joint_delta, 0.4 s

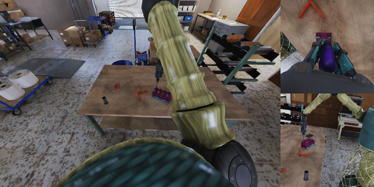R joints 125 7 -33 89 36 -45 108, 750 -571 1029, 1 1 -100, 33 -94 -1, 29. Torso joints 770. Base. Head -27 47. Camera 121 -37 1618, 61 -31 -73, -45 -89 0

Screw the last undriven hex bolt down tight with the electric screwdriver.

R499500501501500502499485 B500500500
